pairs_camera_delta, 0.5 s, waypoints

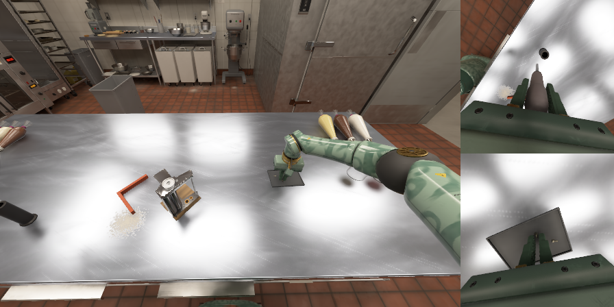R 241 110 707, 0 72 70, -99 -8 8, 9. L -717 18 351, 0 72 69, -49 -61 63, 35. Base. Head 0 44. Camera 587, 0 -72 -70

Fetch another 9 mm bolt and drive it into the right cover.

R: position x=+0 y=-2 z=-2 grip=-9 | L: position x=+5 y=-2 z=-1 rotation rx=+0.0 ry=+0.7 rz=+0.3 grip=-10 | base forward=+0 left=+0 turn_left=+0.0
